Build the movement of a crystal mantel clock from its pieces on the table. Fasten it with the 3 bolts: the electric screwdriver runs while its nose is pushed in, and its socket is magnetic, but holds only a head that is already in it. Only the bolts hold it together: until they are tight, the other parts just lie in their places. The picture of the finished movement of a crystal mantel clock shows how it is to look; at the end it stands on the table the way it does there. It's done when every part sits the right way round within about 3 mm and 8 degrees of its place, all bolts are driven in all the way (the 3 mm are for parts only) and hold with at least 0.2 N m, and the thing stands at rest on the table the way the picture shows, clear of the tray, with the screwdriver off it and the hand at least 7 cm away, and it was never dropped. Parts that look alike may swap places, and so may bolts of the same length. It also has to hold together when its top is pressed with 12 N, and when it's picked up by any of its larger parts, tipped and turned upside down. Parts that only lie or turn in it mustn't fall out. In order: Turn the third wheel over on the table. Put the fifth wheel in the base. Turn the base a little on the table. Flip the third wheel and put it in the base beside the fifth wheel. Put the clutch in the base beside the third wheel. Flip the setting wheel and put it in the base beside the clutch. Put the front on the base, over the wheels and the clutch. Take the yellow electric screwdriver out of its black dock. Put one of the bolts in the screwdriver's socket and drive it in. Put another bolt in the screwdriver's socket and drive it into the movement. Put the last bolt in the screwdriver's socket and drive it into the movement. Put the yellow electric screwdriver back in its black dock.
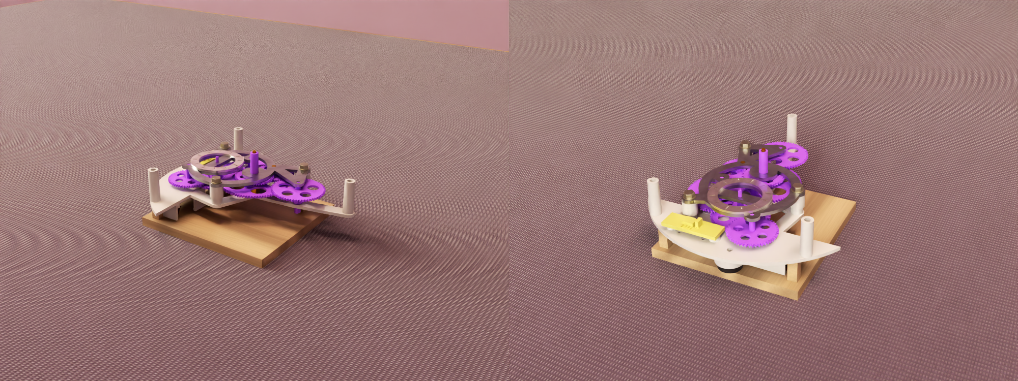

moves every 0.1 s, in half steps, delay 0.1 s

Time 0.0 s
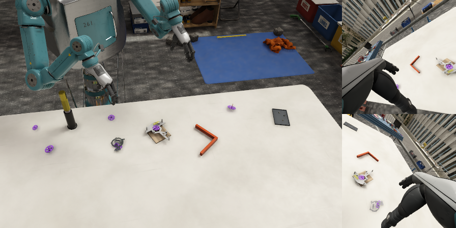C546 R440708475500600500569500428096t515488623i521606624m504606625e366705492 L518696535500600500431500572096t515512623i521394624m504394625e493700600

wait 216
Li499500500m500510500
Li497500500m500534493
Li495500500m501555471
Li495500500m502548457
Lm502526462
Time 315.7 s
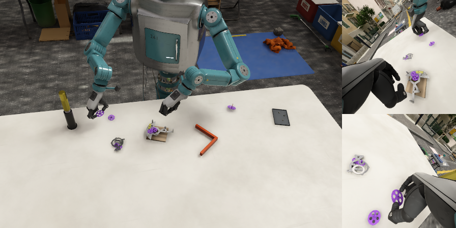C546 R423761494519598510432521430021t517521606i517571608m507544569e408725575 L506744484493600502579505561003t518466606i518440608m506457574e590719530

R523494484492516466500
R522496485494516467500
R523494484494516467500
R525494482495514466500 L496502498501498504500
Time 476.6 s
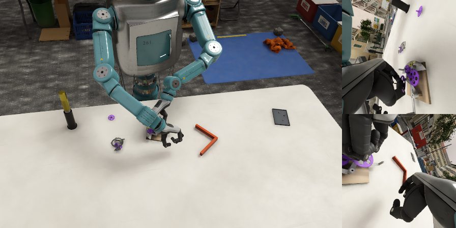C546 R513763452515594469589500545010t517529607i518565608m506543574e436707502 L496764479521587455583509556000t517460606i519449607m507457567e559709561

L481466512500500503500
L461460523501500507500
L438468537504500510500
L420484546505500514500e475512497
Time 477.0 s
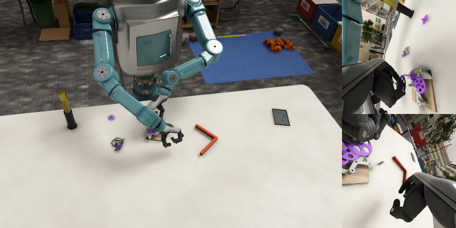C546 R513763452515594469589500545010t517529607i518565608m506543574e436707502 L489756483517588456582512556000t518460606i519449607m507457567e558708560

L414502549507500516500
L418518547507500516500
L428538543507500516500
L438552537505500514500
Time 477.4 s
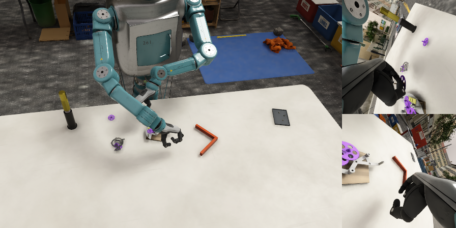C546 R513763452515594469589500545010t517529607i518565608m506543574e436706502 L471760493507591460580519557000t518460606i519449607m507457567e550715561

L454554527504500510500
L468548519503500509500
L478538512
L488530508
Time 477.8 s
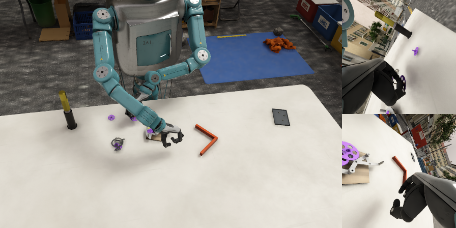C546 R513763452515594469589500545010t517529607i518565608m506543574e436706502 L463770498501593462579522557000t518460606i519449607m507457567e544723565

L494522503
L500516500
L501510499
L500508500501500501500
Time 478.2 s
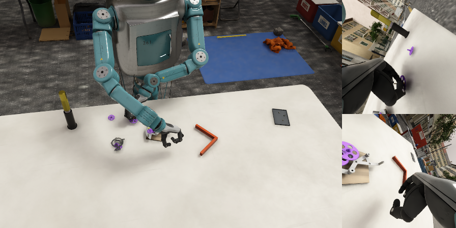C546 R513763452515594469589500545010t517529607i518565608m506543574e436706502 L462774498501593462579522557000t518460606i519449607m507457567e543725566

hold
hold
L500500500
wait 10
Lt500498500
hold
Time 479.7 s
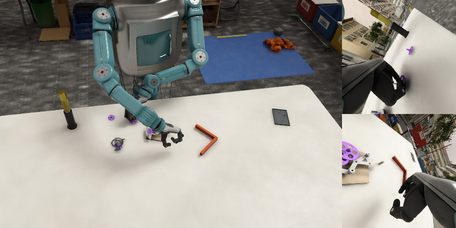C546 R513763452515594469589500545010t517529607i518565608m506543574e436706502 L462774498501593463579523557000t518460606i519449607m507457567e543725566

hold
Lt500498499
hold
hold
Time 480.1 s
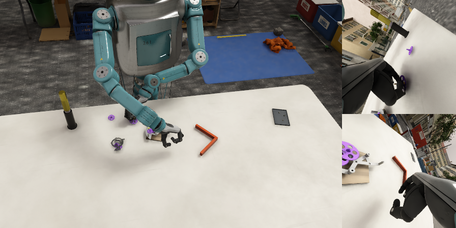C546 R513763452515594469589500545010t517529607i518565608m506543574e436706502 L462774498501593463579523557000t518460606i519448608m507457567e543725566

hold
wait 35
Lt500499500i500501500
Lt500501500i500499500
hold
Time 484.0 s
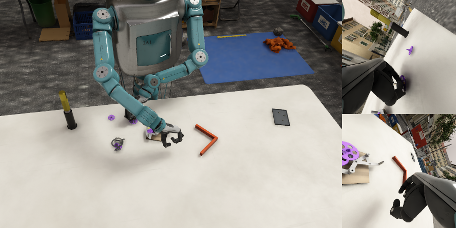C546 R513763452515594469589500545010t517529607i518565608m506543574e436706502 L462774498501593463579523557000t518460606i519448608m507457567e543725566

Lt500503500i500498500
Lt500506500i499493500m500500502
Lt500506500i499492500m500500505
hold
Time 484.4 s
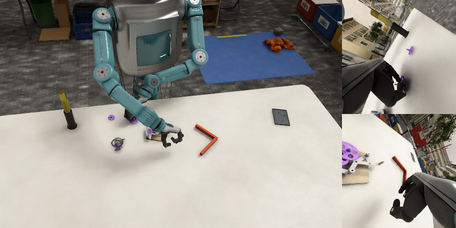C546 R513763452515594469589500545010t517529607i518565608m506543574e436706502 L462774498501593463579523557001t518465606i518442608m507457569e543725566

Lm499500504
Li500499500
Lm500500502
L500498500
L500494500
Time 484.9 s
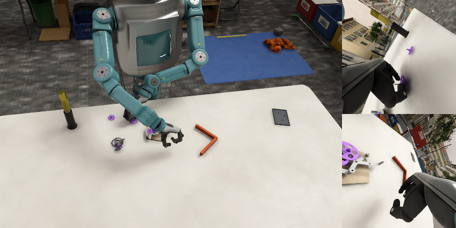C546 R513763452515594469589500545010t517529607i518565608m506543574e436706502 L462774498501593463579523557004t518467606i518439608m506457573e543725566

L500488500
L501480501
L500466500
L501456499e510476485
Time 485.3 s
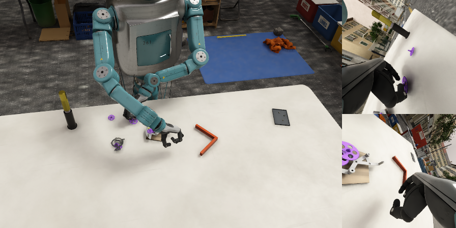C546 R513763452515594469589500545010t517529607i518565608m506543574e436706502 L462771498501593463579523557004t518467606i518439608m507457574e544723565

L500468500
L500488500
hold
hold
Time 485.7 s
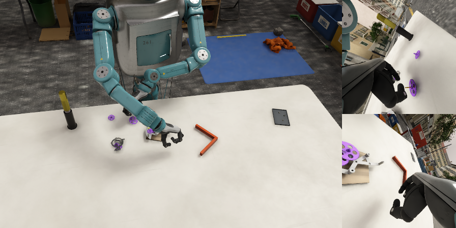C546 R513763452515594469589500545010t517529607i518565608m506543574e436706502 L462766498501593463579523557004t518467606i518439608m507457574e545721564

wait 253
R499496501501500499500 L500494500
R491478505503502500500e478488491 L504474502
R477462514504504502500 L518454505
R454460530510506502500 L551452513503500500500
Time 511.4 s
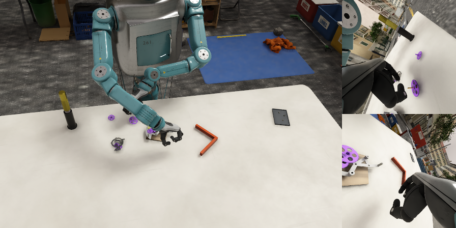C546 R511759453515594471590500544010t517529607i518565608m506543574e431705500 L464761499501593463579523557004t518467606i518439608m507457574e548719563

R434464546517510503500 L580460520506500500500
R424466553521514505500 L598472522508500500500
R419468555522516506500 L603480524511498500500e594468526
R418470553522516506500 L604486525511498500500
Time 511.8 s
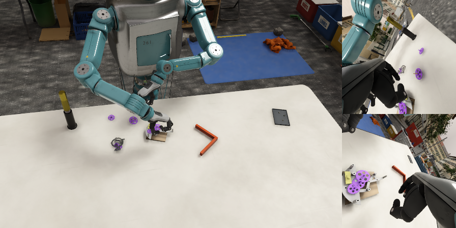C546 R495752464509598482594498535010t517529607i518565608m506543574e410703501 L483754504500595467578520559004t518467606i518439608m507457574e566714567

R419472552522516506500 L605488527511498500500
R422472552521516508500e422474519 L604488525511500500500
R427474548518514508500 L603488524511500500500
R441478540515510505500 L603488524511498500500
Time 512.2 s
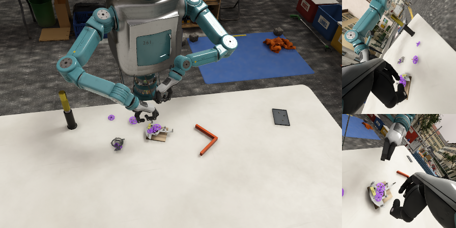C546 R478746475503600495597498523010t517529607i518565608m506543574e393698505 L505751510500597474578516560004t518467606i518439608m507457574e583707577

R455486531511506503500 L603490524514498500500
R468490522508504503500 L603490524514498500500
R477492514 L603490524511498500500
L603488524511498500500e545460556
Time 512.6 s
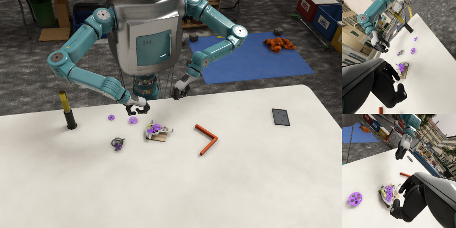C546 R471743480501600500598499520010t517529607i518565608m506543574e386696508 L526749516500599483577511563004t518467606i518439608m507457574e596699589

L604488522513498499500
R500500500 L603488524513498499500
L600488527511498500500
L598486525511498500500
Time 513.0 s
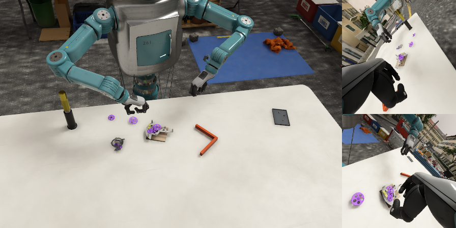C546 R470743481501600501598499520010t517529607i518565608m506543574e386696508 L548746521500600491576506564004t518467606i518439608m507457574e603693601

L597488524511500500500
L597488524508500500500
L593492525508500500500e510484537
L577494520
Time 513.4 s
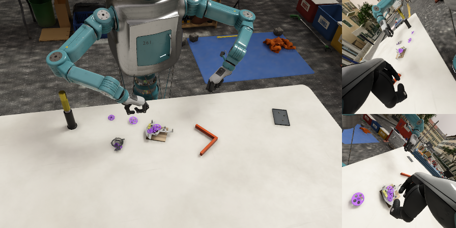C546 R470743481501600501598499520010t517529607i518565608m506543574e386696508 L568744527499600497576503565004t518467606i518439608m507457574e605690611

L558496514504498499500
L539498509504498499500
L527496508
L513496505
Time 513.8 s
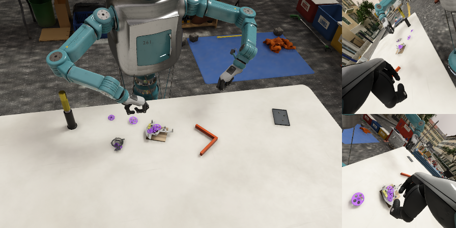C546 R470743480501600501598499520010t517529607i518565608m506543574e386695508 L578743530499600500576501565004t518467606i518439608m507457574e606689614

R500500500
hold
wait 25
B500501499
B501510491
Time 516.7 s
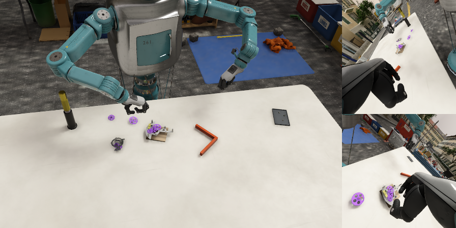C546 R470743480501600501598499520010t517529607i518565608m506543574e386695508 L578743530499600500576501565004t518467606i518439608m507457574e606689614

B504524477
L504502502 B507538463
B509549453
B509554448
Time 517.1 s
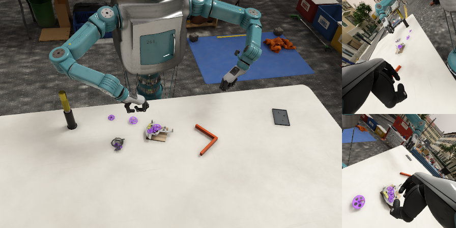C546 R471743484501600501599499512010t517529607i518565608m506543574e390695522 L582743524499600500581501559004t518467606i518439608m507457574e620689604

B509553448
B508546454
B506536465
B504522478
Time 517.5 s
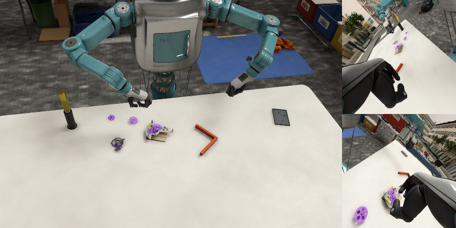C546 R473743491501600500600499497010t517529607i518565608m506543574e398695539 L590743514499600500589501546004t518467606i518439608m507457574e638689588

hold
hold
hold
hold
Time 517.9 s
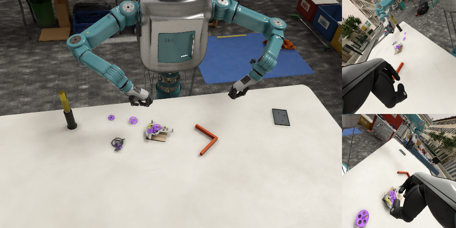C546 R473743492501600500600499494010t517529607i518565608m506543574e399695541 L590743512499600500590501544004t518467606i518439608m507457574e639689586

hold
hold
hold
hold
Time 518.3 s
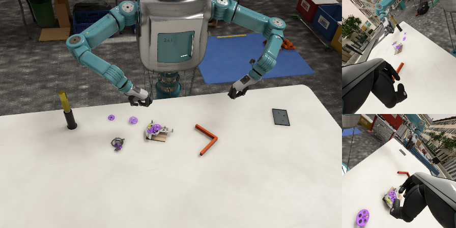C546 R473743492501600500600499494010t517529607i518565608m506543574e399695541 L590743512499600500590501544004t518467606i518439608m507457574e639689586

hold
hold
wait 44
R499504501500496500500t500503500i500498500 L492502494
R497512503501488499500t500504498i500496498m500500499 L475506482497496500500
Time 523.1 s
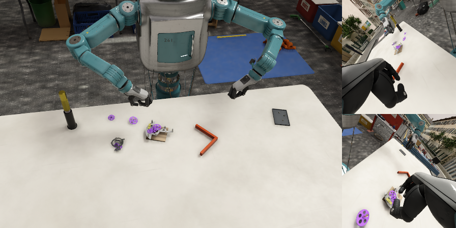C546 R473743492501600500600499495010t517529607i518565608m506543574e399696541 L590743512499600500590501544004t518467606i518439608m507457574e639689586

R493522504500478497500t501509496i501492496m500500497 L453512468493492498500
R491528505502470496500t502513494i503488494 L435516454490488498500
R491528505500466494500i502490496m500500497 L425520447487486498500
R491526505500464494500t501506498i501495499m500500497 L424522446486482497500
